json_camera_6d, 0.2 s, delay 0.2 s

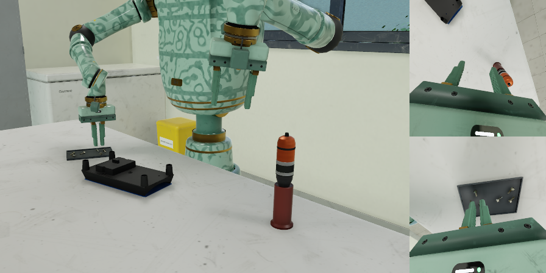R -351 18 1317, 0 97 25, -91 10 -41, 10. L 54 -74 818, -11 91 40, 99 10 6, 58. Base. Camera 395, 0 -97 -25
{"right": {"position": [-0.351, 0.018, 1.317], "rotation": [0.424, 0.226, -0.877, -0.905, 0.101, -0.412], "gripper": 0.010}, "left": {"position": [0.054, -0.074, 0.818], "rotation": [-0.015, -0.402, 0.915, 0.993, 0.098, 0.059], "gripper": 0.058}, "base": [0.000, 0.000, 0.000]}

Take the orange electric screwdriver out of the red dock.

{"right": {"position": [-0.351, 0.018, 1.317], "rotation": [0.425, 0.226, -0.877, -0.905, 0.101, -0.413], "gripper": 0.010}, "left": {"position": [0.134, -0.040, 0.792], "rotation": [-0.155, -0.294, 0.943, 0.987, -0.007, 0.160], "gripper": 0.058}, "base": [0.000, 0.000, 0.000]}
